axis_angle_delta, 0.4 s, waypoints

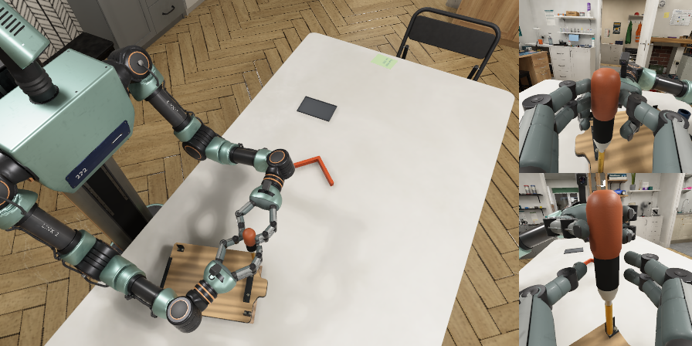R 592 16 215, 19 98 0, 98 -19 1, 44, tips 0 -31 145, 12 30 147, -12 30 146. L 593 27 262, 15 -99 -1, -99 -15 0, 27, tips 0 22 144, 12 -22 146, -12 -22 146. Base. Camera 833 -250 1088, -32 46 -83, 86 51 -5

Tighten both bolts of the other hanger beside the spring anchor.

right position: 0.0 0.0 -0.5; rotation: 0.13 -0.70 0.71 0.1; gripper: 3.7; thumb: 0.0 0.4 0.0; index: 0.0 -0.4 0.0; middle: 0.0 -0.4 0.0
left position: 0.0 0.1 -0.5; rotation: -0.17 -0.23 -0.96 0.1; gripper: 1.2; thumb: 0.0 -3.1 -1.5; index: 0.0 2.7 -1.2; middle: 0.0 2.5 -1.0
base: 0.0 0.0 0.0
